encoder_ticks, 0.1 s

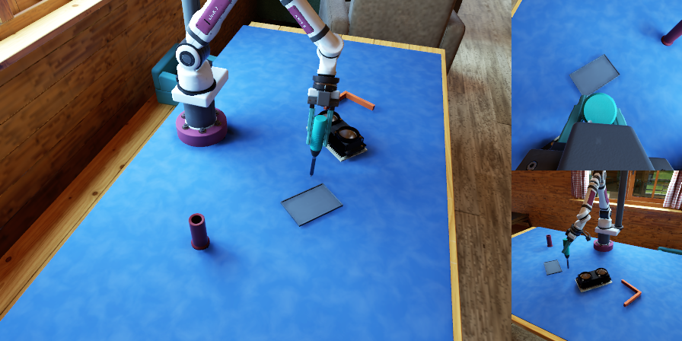R joints -2 29 107 -56 57 97, 403 -106 149, 7 -49 -87, -99 -15 1, 33. Camera 486 -901 814, -22 67 -71, 95 31 0
2024,2373,3269,1406,2697,3152,33

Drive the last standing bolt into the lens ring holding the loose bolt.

2024,2371,3270,1405,2697,3153,0
